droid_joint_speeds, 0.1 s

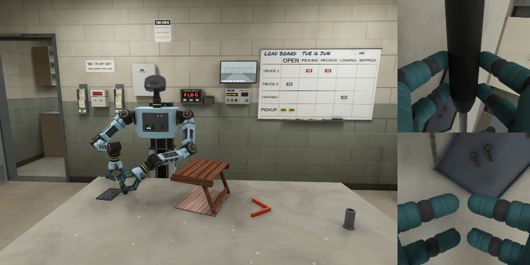R joints 39 37 -51 102 52 -99 109, 454 -178 58, 0 0 -100, 48 -88 0, 6, tips 19 -11 109, 19 11 109, -19 11 109, -19 -11 109. L joints 39 9 -45 70 59 -44 144, 604 -70 89, 41 -71 -57, 26 -51 82, 22, tips 19 20 130, 19 -19 130, -19 -19 130, -19 19 130. Torso joints 691. Base. Camera 1825 425 625, -98 -6 -18, -6 100 0

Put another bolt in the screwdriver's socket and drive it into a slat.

[0.11, -0.16, 0.09, -0.57, -0.06, 0.13, 0.10, 0.97, 0.000, 0.000, 0.000, 0.000, 0.000, 0.000, 0.000, 0.000, 0.000, 0.000, 0.000, 0.000, -0.15, 0.68, -0.02, 0.89, -0.05, 0.01, 0.13, 0.93, 0.000, 0.000, 0.000, 0.000, 0.000, 0.000, 0.000, 0.000, 0.000, 0.000, 0.000, 0.000, -0.010, 0.000, 0.000, 0.00]
